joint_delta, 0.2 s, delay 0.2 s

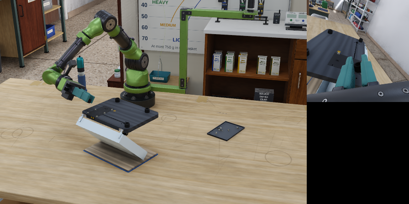R joints 15 38 -22 98 45 121 -28, 469 -45 216, 42 89 -19, 82 -28 50, 17. Camera 1824 575 840, -88 -24 -40, -26 97 -1

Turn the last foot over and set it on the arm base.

R520570502480486625636483
